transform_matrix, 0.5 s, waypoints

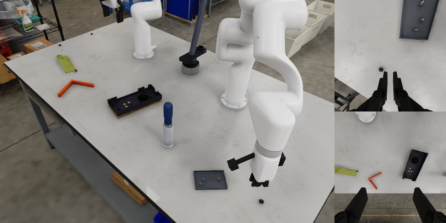R 346 -183 361, 0 0 -100, 0 100 0, 89. L 453 661 93, 1 0 -100, -66 -75 -1, 11. Camera 1011 800 818, -54 -52 -66, -70 72 0
right matrix: -1.000 -0.001 -0.001 0.346 -0.001 1.000 0.000 -0.183 0.001 0.000 -1.000 0.361; gripper: 0.089
left matrix: 0.751 -0.660 0.005 0.453 -0.660 -0.751 0.002 0.661 0.003 -0.005 -1.000 0.093; gripper: 0.011

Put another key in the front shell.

left matrix: 0.731 -0.683 0.002 0.447 -0.683 -0.731 -0.001 0.708 0.002 -0.001 -1.000 0.053
